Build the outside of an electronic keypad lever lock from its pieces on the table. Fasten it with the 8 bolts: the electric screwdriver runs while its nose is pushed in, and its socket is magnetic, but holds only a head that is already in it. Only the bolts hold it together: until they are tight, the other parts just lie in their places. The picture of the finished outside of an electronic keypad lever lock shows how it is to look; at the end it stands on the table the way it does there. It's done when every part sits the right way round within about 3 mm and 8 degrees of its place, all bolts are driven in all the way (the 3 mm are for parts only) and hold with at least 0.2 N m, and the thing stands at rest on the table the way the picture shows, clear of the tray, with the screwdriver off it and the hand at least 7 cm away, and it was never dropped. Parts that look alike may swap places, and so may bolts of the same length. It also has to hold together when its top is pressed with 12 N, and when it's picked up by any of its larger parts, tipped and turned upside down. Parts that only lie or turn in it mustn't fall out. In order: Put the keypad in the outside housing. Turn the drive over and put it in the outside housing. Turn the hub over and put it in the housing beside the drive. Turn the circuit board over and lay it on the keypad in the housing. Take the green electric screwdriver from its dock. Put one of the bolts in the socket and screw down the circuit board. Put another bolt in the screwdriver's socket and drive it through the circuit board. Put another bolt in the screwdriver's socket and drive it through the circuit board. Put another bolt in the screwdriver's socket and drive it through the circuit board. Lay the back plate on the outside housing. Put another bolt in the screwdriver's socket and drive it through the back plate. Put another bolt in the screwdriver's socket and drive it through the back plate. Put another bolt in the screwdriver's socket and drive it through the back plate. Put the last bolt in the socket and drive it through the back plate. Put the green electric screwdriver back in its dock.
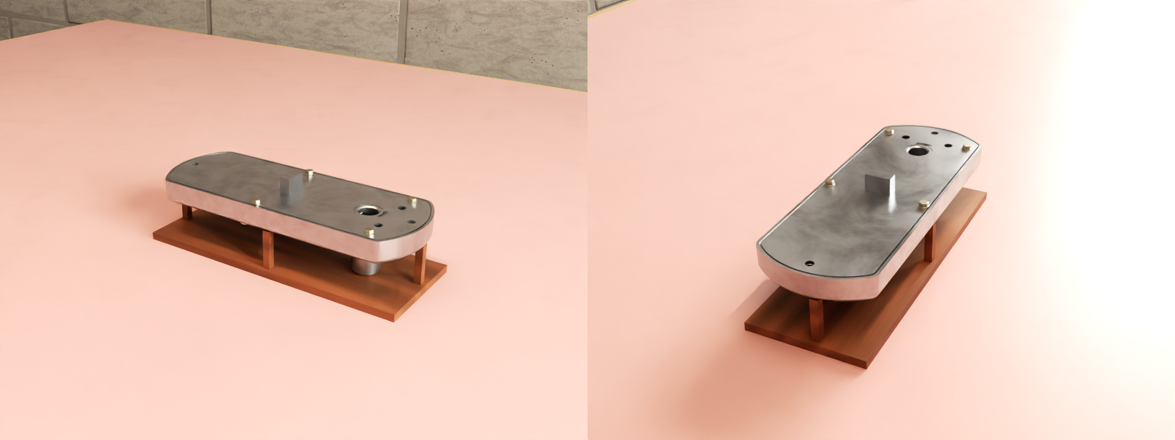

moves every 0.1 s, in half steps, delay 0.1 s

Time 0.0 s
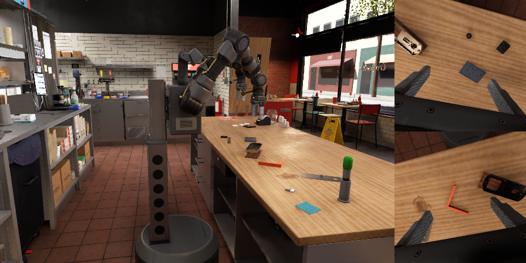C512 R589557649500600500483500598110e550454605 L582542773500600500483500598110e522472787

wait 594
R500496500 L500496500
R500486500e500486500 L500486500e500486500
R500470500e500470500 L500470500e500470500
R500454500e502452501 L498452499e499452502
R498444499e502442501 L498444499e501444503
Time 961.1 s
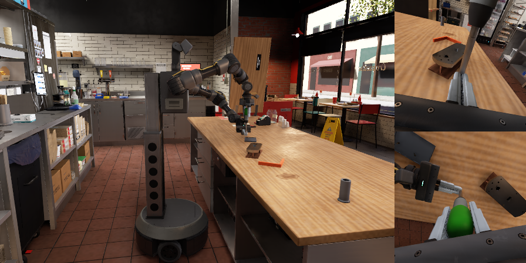C512 R591570749503600502557500418035e554477699 L591604749502523403400500498001e545543844

R500498500498464499500
R500498500498464499500e503506499
R498500499500478500500
R499500497500496500500
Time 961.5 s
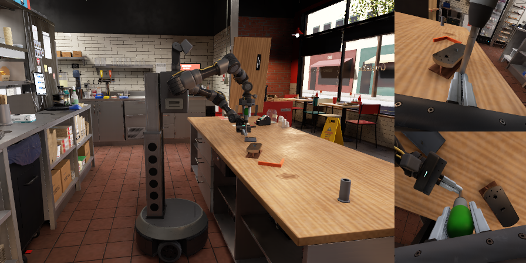C512 R591570749502600503575500434035e554477699 L591603749502523403400500498001e545543844

R499500497500506500500
R498500499
hold
hold
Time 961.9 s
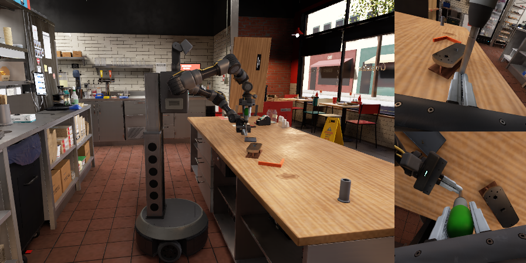C512 R591570749502600503574500433035e554478698 L591604749502523403400500498001e545543844

hold
hold
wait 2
R500500500
hold
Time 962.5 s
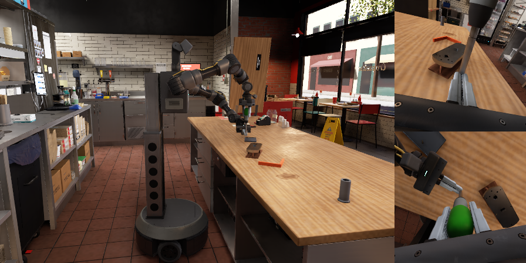C512 R591570749502600503574500433035e554478699 L591604749502523403400500498001e545543844

hold
hold
L498498499
hold
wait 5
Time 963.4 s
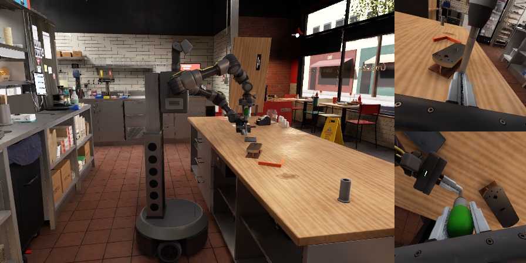C512 R591570749502600503574500433035e554478699 L591604749502523403400500498001e545543844

hold
L500498500500500500514
L500498500500500500509
hold
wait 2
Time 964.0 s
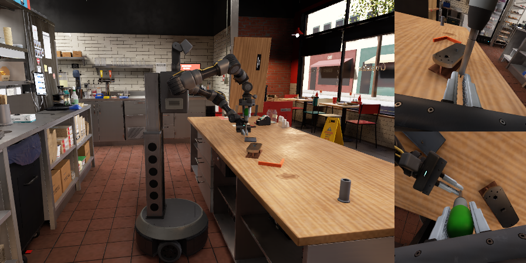C512 R591570749502600503574500433035e554478699 L591603749502523403400500498010e545543844

R499496497 L499500506
R502492496 L498496517
R505488491 L500492534504500497500
R509486484 L503492549508502493500
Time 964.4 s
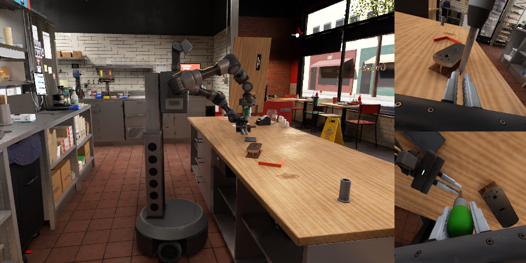C512 R591570749502600503574500433035e554478698 L591603751502523403400500498010e545543845

R515488472 L505496562519504490500
R523490462 L509502567529506484500
R530494453 L514510565542510477500e509424521
R533496448 L518518562551514473500e510426510
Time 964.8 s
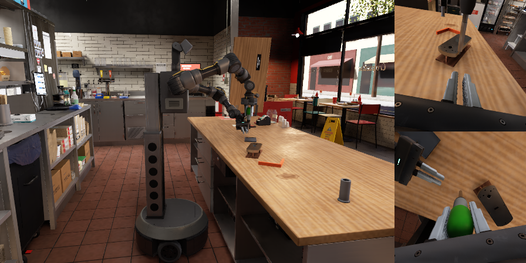C512 R595568743502600503574500433035e555476695 L592603763502537407400509501010e545534851

R533498448 L519520561556518474500e513430501
R533500448 L519520561557522474500e518432487
R532502449 L519524561559524475500e522442476
R535498449e511506472 L521520562558526477500
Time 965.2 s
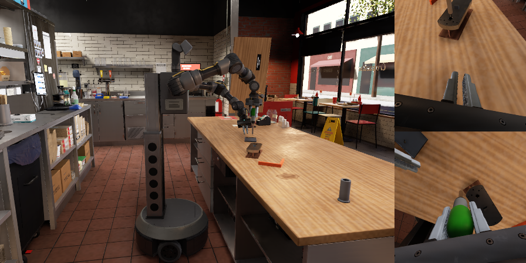C512 R602568733502600503574500433035e556477689 L596607775502568427405523519010e547521851

R535496449 L521518562558528482500e529440447
R533498448e513510473 L521516562557530483500e530454441
R529508452 L520518563558532486500
R528508458 L523510565557532488500
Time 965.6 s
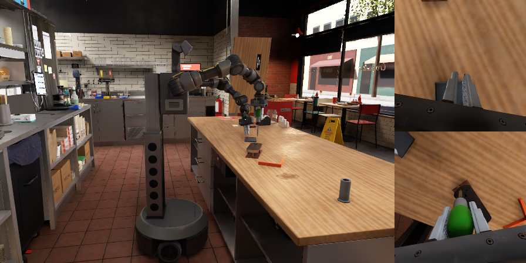C512 R608568723502600503574500433035e558480684 L600611788501590457414522546010e552510843

R517522468e510524485 L520520563555530491500e529484422
R513522477 L521522557549528495500
R507520488 L515528547538522498500
R503516495 L514532537525516500500
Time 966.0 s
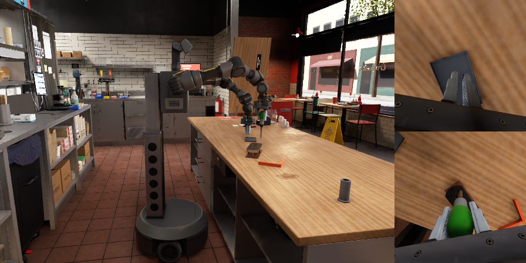C512 R612572717502600503574500433035e560483681 L604614800500600490427507568010e557505830

R498506499 L508528527515508501500
R497502501 L505520516507504499500
R497500501 L502512508
hold
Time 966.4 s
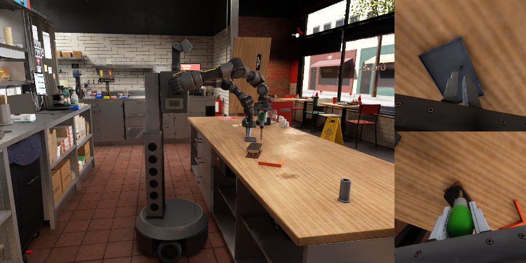C512 R612574716502600503574500433035e560485680 L606619805500600500431500572010e559509822

L500504500
hold
hold
hold
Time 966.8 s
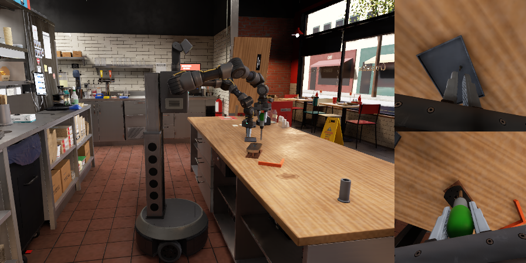C512 R612574716502600503574500433035e561485680 L606620805500600500431500572010e559510822

hold
hold
R500498500
hold
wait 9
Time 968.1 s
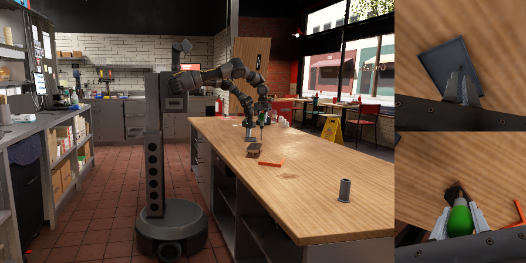C512 R612574716502600503574500433035e561485680 L606620805500600500431500572010e559510822

hold
hold
hold
hold
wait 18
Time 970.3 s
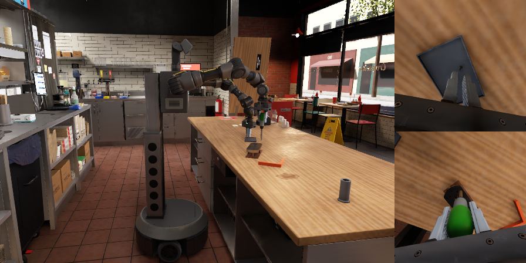C512 R612574716502600503574500433035e561485680 L606620805500600500431500572010e559510822

hold
hold
hold
hold
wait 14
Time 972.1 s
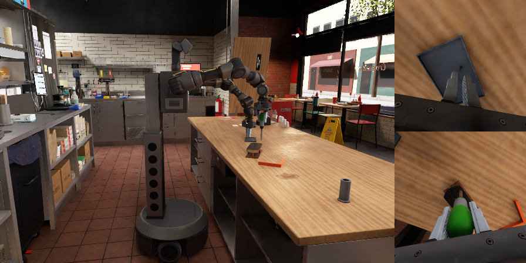C512 R612574716502600503574500433035e561485680 L606620805500600500431500572010e559510822

hold
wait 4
R497500501
R499504502
R499512502
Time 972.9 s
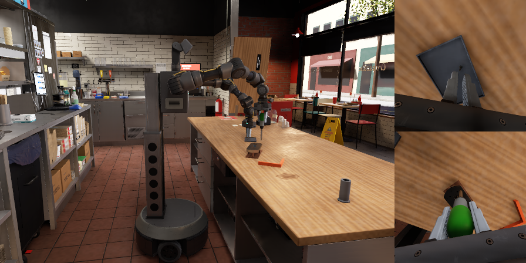C512 R612575716502600503574500433035e561485680 L606620805500600500431500572010e559510822

R501518503
R499522502e504526505
R501520503497500501500
R499514502
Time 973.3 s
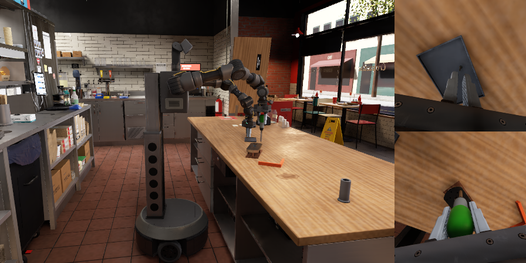C512 R612578717502600502574500433035e561488681 L606620805500600500431500572010e559510822

R499506502
R499504502
R500502500501500498500
R500500500503500499500
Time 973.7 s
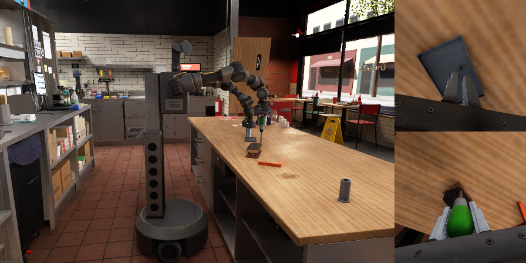C512 R612581717502600501574500433035e561490682 L606620805500600500430500572010e559510823

R497498501
R496498500
R496500498
R499502497 L500498500
